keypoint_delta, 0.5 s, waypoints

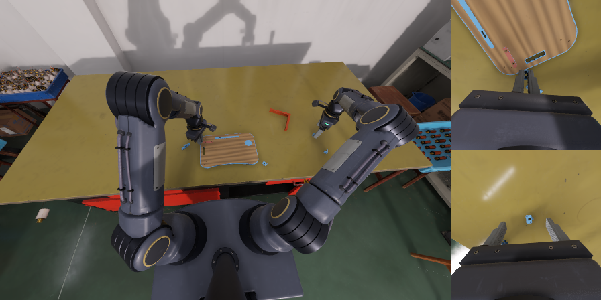R 508 657 520, 0 100 0, 47 0 88, 85. L -134 655 444, 0 100 0, -44 0 -90, 7. Base. Camera 717, 0 86 51, 100 0 0

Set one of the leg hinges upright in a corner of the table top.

R499500499501500500501500500 L520500520511500502489500498
